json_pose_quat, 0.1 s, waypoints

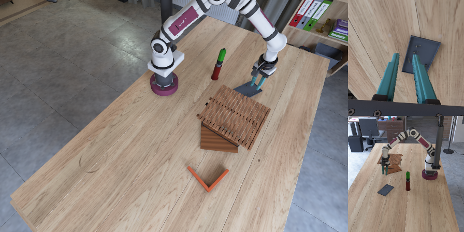R 452 172 136, 11 10 -99, -94 33 -7, 24. Camera 410 -489 725, -28 41 -87, 82 57 0
{"arm": {"position": [0.452, 0.172, 0.136], "rotation": [0.073, -0.579, 0.812, 0.012], "gripper": 0.024}}

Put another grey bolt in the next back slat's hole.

{"arm": {"position": [0.443, 0.198, 0.089], "rotation": [0.033, -0.615, 0.788, 0.006]}}
